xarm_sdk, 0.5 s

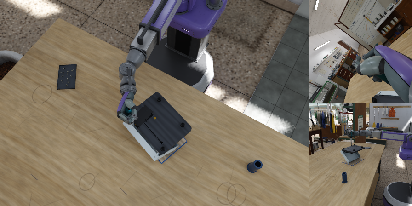R 781 237 341, 28 96 3, 96 -28 -4, 0, tips 38 65 101, 19 32 74, 5 29 74, -8 25 71, -22 30 73. Base. Camera 1023 477 1300, -33 -22 -92, -53 85 -2
arm.set_servo_cartesian([780.6, 237.0, 340.5, -53.3, -86.9, -52.8])
arm.set_gripper_position(0)
arm.move_thumb(37.6, 65.2, 100.9)
arm.move_index(18.6, 31.5, 74.2)
arm.move_middle(5.5, 28.8, 73.9)
arm.move_ring(-8.5, 25.0, 71.1)
arm.move_little(-22.1, 29.7, 72.6)
base.move(0.0, 0.0, 0.0)

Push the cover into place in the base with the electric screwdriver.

arm.set_servo_cartesian([780.7, 236.7, 352.0, -59.8, -87.0, -46.3])
arm.move_thumb(34.4, 66.4, 101.4)
arm.move_index(18.6, 31.4, 73.3)
arm.move_middle(6.5, 28.9, 64.9)
arm.move_ring(-7.5, 28.0, 47.1)
arm.move_little(-17.8, 28.2, 48.0)
base.move(0.1, 0.0, 0.0)
